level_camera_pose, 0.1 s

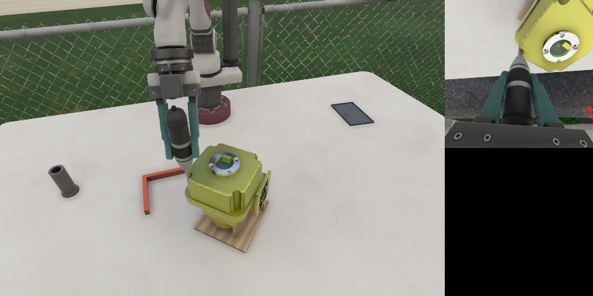R -83 297 338, 2 91 -42, 100 -2 2, 36. Camera 561, -2 65 76, 100 4 0
R479574334502591458600498502036

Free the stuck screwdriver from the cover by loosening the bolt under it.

R479575335502591458600499502000
